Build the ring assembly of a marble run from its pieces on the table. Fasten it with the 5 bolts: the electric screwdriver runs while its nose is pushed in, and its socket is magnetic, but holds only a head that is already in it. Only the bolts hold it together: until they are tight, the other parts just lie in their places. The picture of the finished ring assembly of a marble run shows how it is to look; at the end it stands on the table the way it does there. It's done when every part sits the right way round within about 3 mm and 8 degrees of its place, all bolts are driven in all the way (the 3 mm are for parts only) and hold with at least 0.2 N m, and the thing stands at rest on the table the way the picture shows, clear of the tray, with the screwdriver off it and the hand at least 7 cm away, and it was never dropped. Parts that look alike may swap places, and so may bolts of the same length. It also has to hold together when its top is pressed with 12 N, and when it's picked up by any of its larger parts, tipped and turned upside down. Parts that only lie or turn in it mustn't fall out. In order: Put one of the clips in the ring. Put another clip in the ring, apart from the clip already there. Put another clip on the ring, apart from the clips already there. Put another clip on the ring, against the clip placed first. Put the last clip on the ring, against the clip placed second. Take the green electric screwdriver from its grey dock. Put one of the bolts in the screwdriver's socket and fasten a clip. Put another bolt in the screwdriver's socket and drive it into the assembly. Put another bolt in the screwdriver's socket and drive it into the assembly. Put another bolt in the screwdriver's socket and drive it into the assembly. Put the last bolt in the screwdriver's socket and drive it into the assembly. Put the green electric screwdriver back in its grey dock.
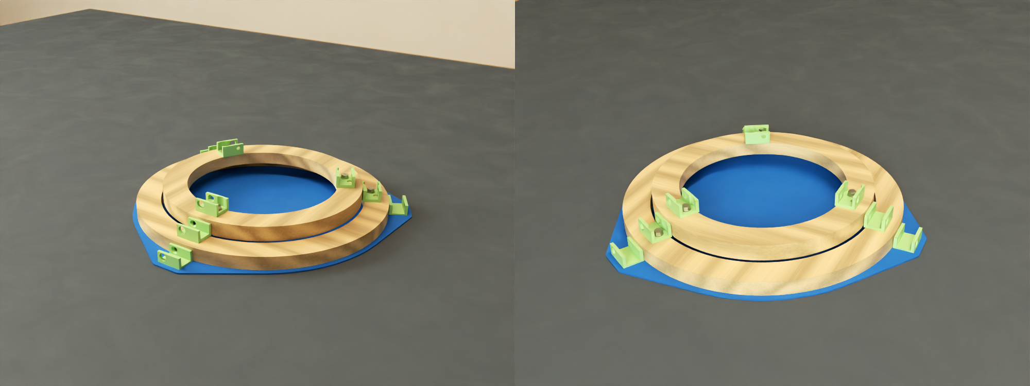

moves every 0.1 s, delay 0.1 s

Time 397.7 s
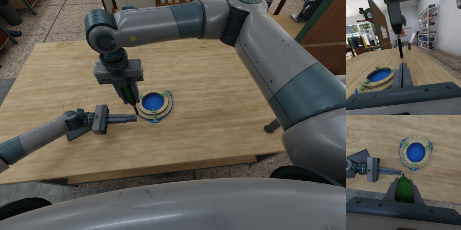C560 R463617333500600502599500512034e545552351 L460650333599512512512499401002e355607257

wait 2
L501499499500501501500
L501499500500501503500
L501500500500501507500
L500499500500500509500
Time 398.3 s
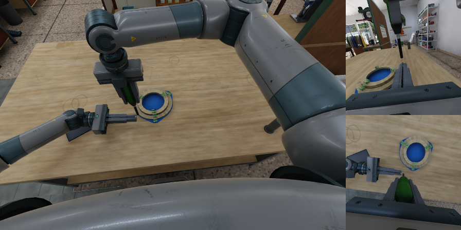C560 R463617333500600502599500512034e545552351 L460650333598515511511499401002e355606258

L500499500500500509500
L500499499499500508500
hold
hold
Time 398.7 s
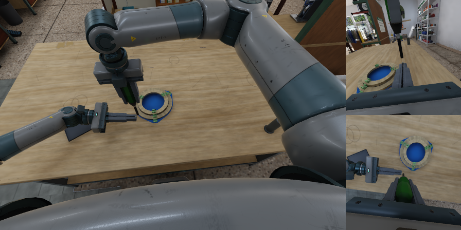C560 R463617333500600502599500512034e545552351 L460650334596524511511500401002e353601260

hold
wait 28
R500498498
R497499498
R494500498
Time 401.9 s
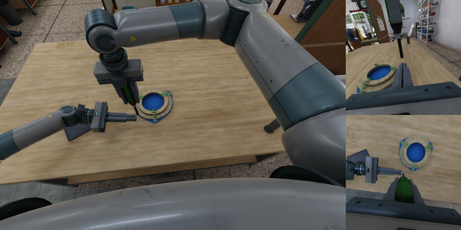C560 R462617333500600502599500512034e545553351 L460650334596525510511500401002e352601260

R493501498
R494501498
R496502498
R498503499
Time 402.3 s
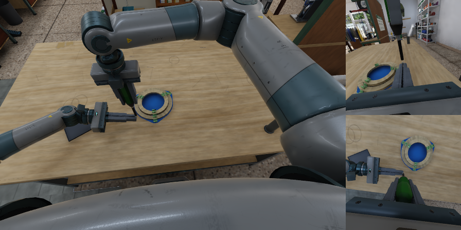C560 R460618333500600502599500512034e543553351 L460650334596525510511500401002e353601260

R500503500500500501500 L501498499
R501503500
R501502500
R501501499
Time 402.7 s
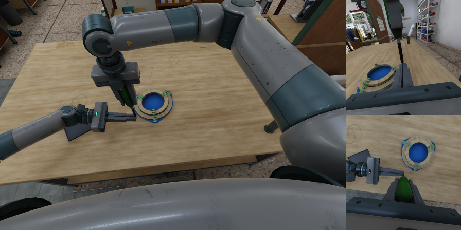C560 R459619333499600502599501512034e543554351 L460650334596525510511500401002e352601260

R501500498
R501500498
R501501498
R502501498
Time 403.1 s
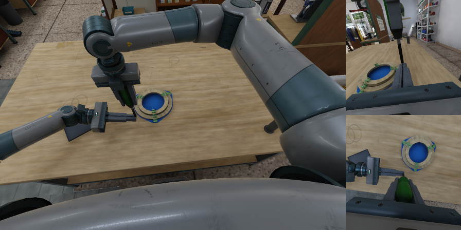C560 R459620333499600502599500512034e543555351 L460650334596525510511500401002e352601260

R502501499
R502502499
R501502500
R500502499
R500503499
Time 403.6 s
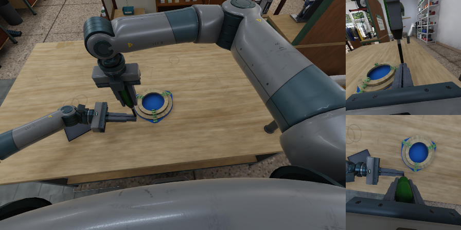C560 R459620333499600502599501512034e543555351 L460650334596526510511500401002e352601260

R501503498
hold
R502503498
hold
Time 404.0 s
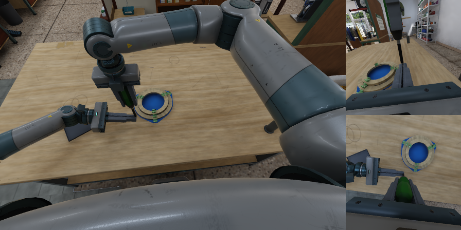C560 R460621333500600502599500512034e542555351 L460650334596525510511500401001e352601260

hold
R500502499
hold
hold
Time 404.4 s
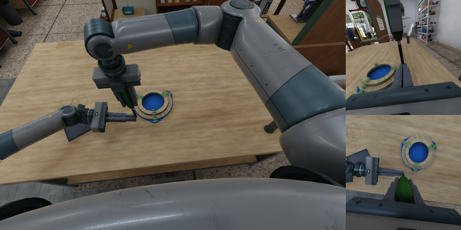C560 R459621333500600502599500512034e542555350 L459650334596525510511500401002e352601260

R500502499
R501502499
hold
hold
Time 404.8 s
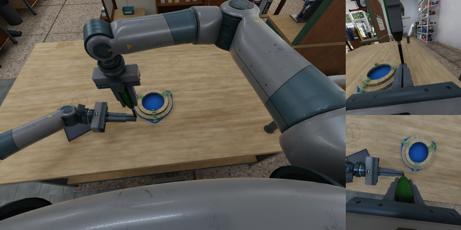C560 R460621333500600502599500512034e543555351 L460650334596526510511500401002e352601260

R501500499
R501498499
hold
hold
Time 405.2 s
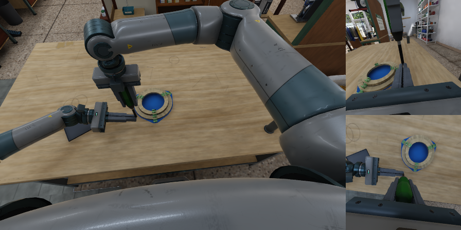C560 R460621333500600502599500512034e543555351 L460650334596525510511500401002e352601260

hold
hold
hold
hold
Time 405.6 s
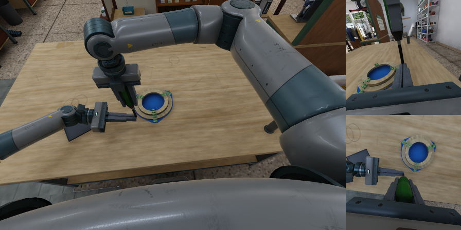C560 R460621333500600502599500512034e543555351 L460650334596525510511500401001e352601260

hold
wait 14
L501498499501500499515
R501499499
R501498498
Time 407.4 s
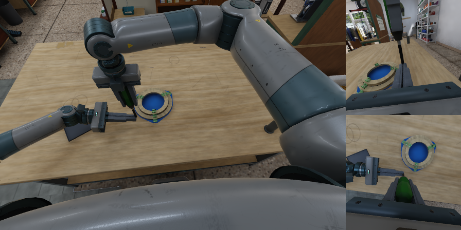C560 R460621333499600502599500512034e543555351 L460649334596525511511500401016e352601260

R501496499
R501495499
R501495499
R501495499
